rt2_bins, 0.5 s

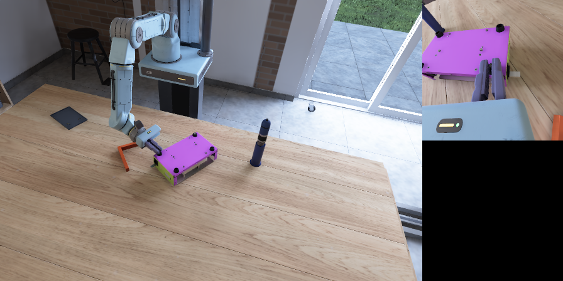R 678 209 87, 34 91 -24, 94 -35 0, 6. Base. Camera 1326 542 825, -71 -14 -69, -26 96 7

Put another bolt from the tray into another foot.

0 128 128 129 130 127 128 181 128 128 128
